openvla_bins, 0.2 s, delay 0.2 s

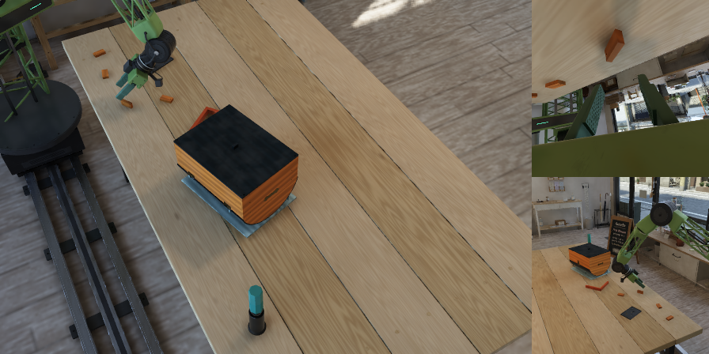R -512 -299 1930, -69 54 48, 15 76 -63, 56. Base. Camera 1368, -1 -63 -77

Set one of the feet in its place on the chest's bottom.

130 129 130 128 108 104 138 128 128 128
